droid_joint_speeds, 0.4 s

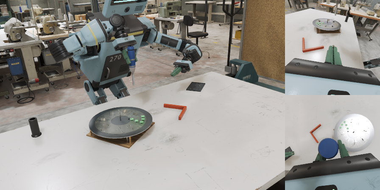R joints 131 53 -73 119 -100 97 -116, 519 -239 306, 50 0 -86, 0 -100 0, 34. L joints 90 46 -66 99 -51 48 -70, 522 69 151, 0 -94 -34, -100 3 -8, 2. Torso joints 358. Base. Camera 1489 -1026 645, -69 60 -39, 67 74 -6

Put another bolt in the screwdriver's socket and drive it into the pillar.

[0.18, -0.65, -0.12, -0.24, 0.01, 0.10, 0.41, 1.00, -0.07, -0.03, 0.06, -0.01, 0.14, -0.04, 0.01, 1.00, -0.002, 0.000, 0.000, 0.000]
